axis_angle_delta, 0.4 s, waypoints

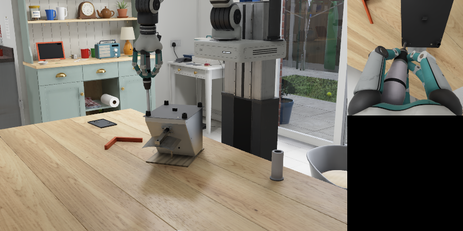R 577 170 347, -3 -9 -100, 31 95 -10, 19, tips 0 -31 149, 16 -3 146, 4 8 141, -7 10 143, -18 3 145. Base. Camera 1339 1481 571, -54 -81 -24, -83 56 -2

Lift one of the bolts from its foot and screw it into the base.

position: 0.4 -0.1 0.1; rotation: -0.21 0.94 -0.26 0.1; gripper: 0.3; thumb: -0.1 3.3 -1.9; index: -1.5 -0.2 -0.7; middle: -0.8 -1.0 -0.8; ring: 1.0 -1.1 -1.0; little: 2.5 -2.0 -1.2
base: 0.0 0.0 0.0
